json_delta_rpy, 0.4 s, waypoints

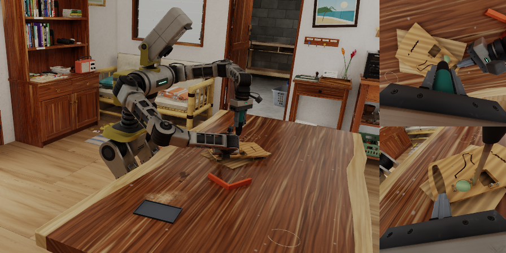R 444 -15 46, -41 70 -58, 86 51 0, 0. L 499 54 186, 0 0 -100, -43 -91 0, 32. Base. Camera 888 -1469 669, -37 88 -31, 91 41 6

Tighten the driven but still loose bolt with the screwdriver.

{"right": {"position": {"x": 0.3, "y": 0.0, "z": -1.0}, "rotation": {"roll": -0.1, "pitch": -0.1, "yaw": 0.0}}, "left": {"position": {"x": -2.1, "y": 2.7, "z": 9.1}, "rotation": {"roll": -0.1, "pitch": 0.1, "yaw": 0.0}, "grip": 0.00}, "base": {"forward": -0.1, "left": 0.0, "turn_left": 0.0}}
